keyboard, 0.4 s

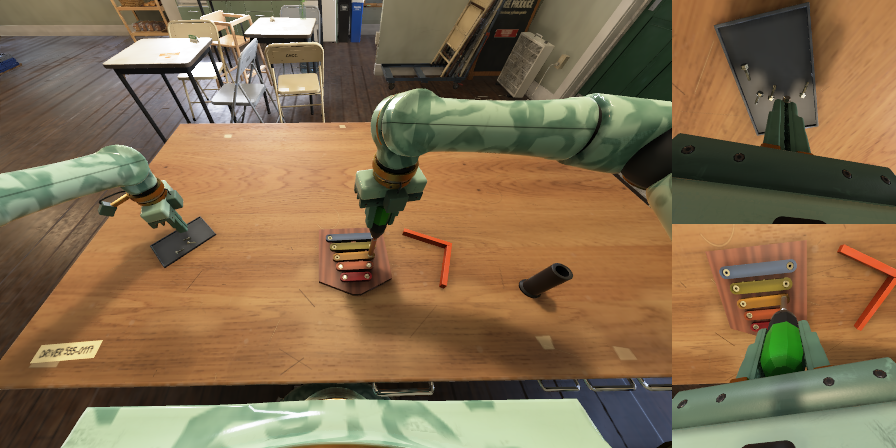R 91 368 288, -1 100 1, 98 1 18, 34. L -427 499 366, 1 100 0, -38 0 93, 3. Base. Camera 543, 0 80 60, 100 0 0

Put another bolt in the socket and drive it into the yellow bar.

R> f4 x34 L> d61 r5 s19 i8 e20 l3 x2
